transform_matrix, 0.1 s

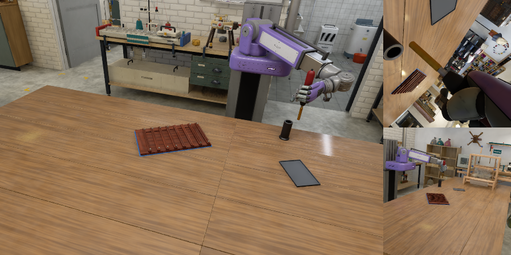R 499 192 225, -18 -98 -13, 97 -15 -20, 0, tips 36 64 103, 19 31 74, 5 29 74, -8 26 68, -20 28 66. Base. Camera 1623 38 663, -83 -20 -52, -27 96 5
matrix: -0.179 0.968 -0.178 0.499 0.157 -0.150 -0.976 0.192 -0.971 -0.203 -0.125 0.225; gripper: 0.000; thumb: 0.036 0.064 0.103; index: 0.019 0.031 0.074; middle: 0.005 0.029 0.074; ring: -0.008 0.026 0.068; little: -0.020 0.028 0.066
base: 0.000 0.000 0.000

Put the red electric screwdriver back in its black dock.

matrix: -0.163 0.970 -0.181 0.471 0.138 -0.160 -0.977 0.214 -0.977 -0.184 -0.108 0.224; thumb: 0.034 0.066 0.101; index: 0.020 0.030 0.070; ring: -0.008 0.027 0.067; little: -0.018 0.029 0.052
